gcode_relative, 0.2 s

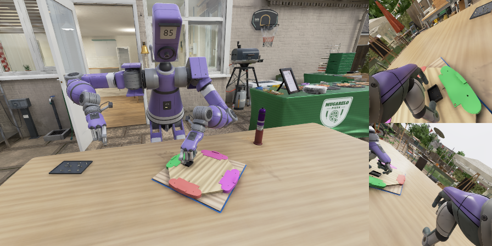R 427 -303 139, 24 9 -97, 91 32 25, 37, tips 15 11 114, 15 83 114, 6 44 74, -10 40 66. L 482 45 35, 1 1 -100, -71 70 0, 31, tips 16 -15 107, 16 -79 108, 6 -44 74, -10 -40 66. Base. Camera 1110 -85 464, -92 17 -36, 19 98 -3

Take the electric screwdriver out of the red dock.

T1 G91 G1 X0.0 Y0.0 Z0.0 A0.0 B0.0 C0.0 S37.3
T2 G91 G1 X0.2 Y0.1 Z0.5 A0.0 B0.0 C0.0 S30.6
